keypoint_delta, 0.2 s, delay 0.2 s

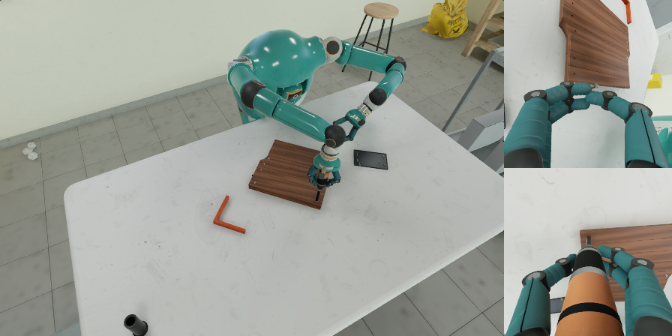R 248 911 690, 0 100 -1, -93 0 37, 25, tips 0 -22 145, 12 22 146, -12 20 146. L 360 960 973, -66 67 -34, -75 -58 33, 0, tips 0 5 129, 12 -4 130, -12 -4 129. Base. Camera 1065, -1 77 64, 100 1 0

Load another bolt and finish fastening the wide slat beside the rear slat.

R500497501486500505514500494t500517493i500485495m500489496 L500501500t500498499i500502499m500501500 B500500500
